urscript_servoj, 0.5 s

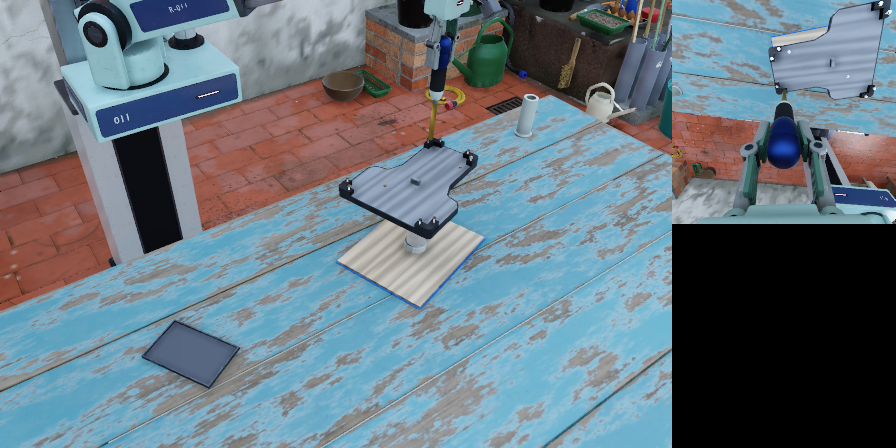R joints -41 108 133 133 1 -109 30, 569 448 393, -2 -1 -100, 18 -98 0, 34. Torso joints 665. Base. Camera 1347 -303 878, -64 42 -65, 55 83 0
servoj([-0.7078, 1.8859, 0.133, 0.133, 0.0110, -1.9046, 0.5253])
rq_move(164)
set_torso([0.665])
set_base([0.000, 0.000, 0.0000])

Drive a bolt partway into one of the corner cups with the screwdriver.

servoj([-0.7055, 1.8805, 0.133, 0.133, 0.0176, -1.9016, 0.5246])
rq_move(255)
